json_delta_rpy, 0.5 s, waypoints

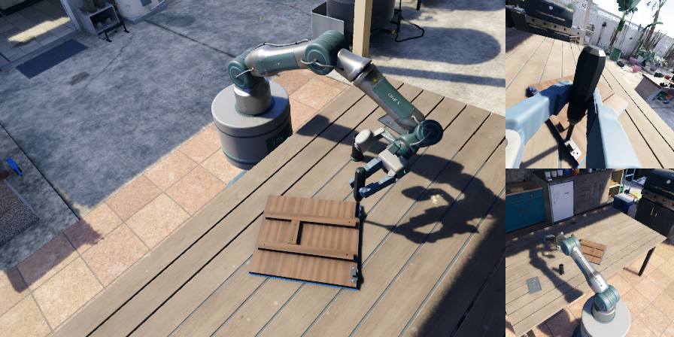R 666 -187 919, -31 -91 -29, -95 32 0, 29. Base. Camera 1053 -800 1770, -57 40 -72, 69 71 -15

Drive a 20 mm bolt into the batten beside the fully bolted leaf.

{"arm": {"position": {"x": -1.0, "y": 7.7, "z": 36.8}, "rotation": {"roll": 0.3, "pitch": -0.1, "yaw": 0.0}, "grip": 0.00}}
